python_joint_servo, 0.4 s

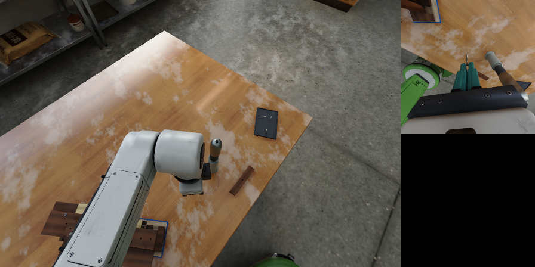R joints -88 74 113 116 -69 -77 76, 620 134 191, -2 -7 -100, 94 -33 0, 6. Torso joints 571. Base. Head -24 62. Camera 501 169 713, 43 -19 -88, -41 -91 0
arm.servo_j([-1.533, 1.299, 1.971, 2.025, -1.206, -1.336, 1.326])
arm.gripper.move(0.006)
torso.move(0.571)
base.move(0.000, 0.000, 0.000)
head.move(-0.419, 1.081)

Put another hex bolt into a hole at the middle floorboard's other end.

arm.servo_j([-1.671, 1.274, 1.963, 1.917, -1.386, -1.308, 1.443])
arm.gripper.move(0.000)
